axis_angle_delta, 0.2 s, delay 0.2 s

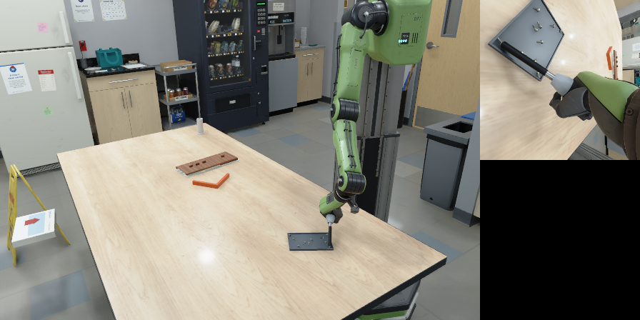R 312 -299 31, -34 45 -82, -45 -85 -28, 0, tips 35 63 103, 20 37 69, 6 36 68, -10 33 62. Base. Camera 1420 -759 778, -91 9 -40, 12 99 -4

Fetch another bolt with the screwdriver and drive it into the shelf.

position: 0.3 -0.2 0.4; rotation: -0.27 0.00 0.96 0.3; thumb: -0.1 0.2 -0.1; index: 0.1 0.7 -1.2; middle: 0.0 1.0 -1.1; ring: -0.1 1.1 -0.9
base: 0.0 0.0 0.0
